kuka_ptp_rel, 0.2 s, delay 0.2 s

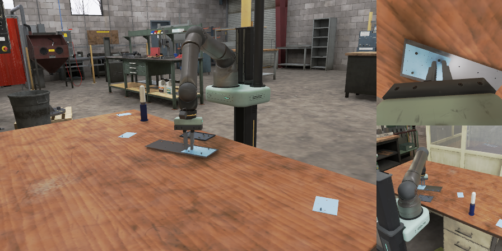R joints -22 66 20 70 -24 43 3, 594 365 789, 6 6 -100, 70 -71 0, 13. Torso joints 556. Base. Camera 1322 1353 1209, -57 -78 -26, -80 60 -3

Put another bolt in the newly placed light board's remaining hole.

PTP_REL {A1 0.11, A2 -0.64, A3 0.13, A4 0.22, A5 0.15, A6 0.42, A7 -0.09}
